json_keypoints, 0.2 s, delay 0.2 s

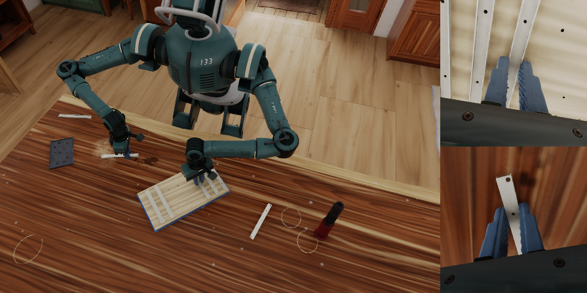R 376 -211 12, 0 0 -100, 94 35 0, 14. L 409 120 23, 0 0 -100, 76 -65 0, 13. Base. Camera 978 407 1072, -57 -20 -80, -32 95 -1
{"right": {"points": [375.9, -210.3, 132.2, 359.8, -216.6, 12.2, 391.4, -204.8, 12.1]}, "left": {"points": [408.1, 120.1, 142.9, 421.2, 109.2, 23.0, 395.9, 130.8, 22.9]}, "base": [0.0, 0.0, 0.000]}

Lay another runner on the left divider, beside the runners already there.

{"right": {"points": [376.4, -210.1, 132.1, 363.1, -215.3, 12.2, 388.7, -205.7, 12.1]}, "left": {"points": [408.3, 120.1, 138.9, 424.5, 105.7, 18.9, 390.8, 134.5, 19.0]}, "base": [0.0, -0.1, 0.000]}
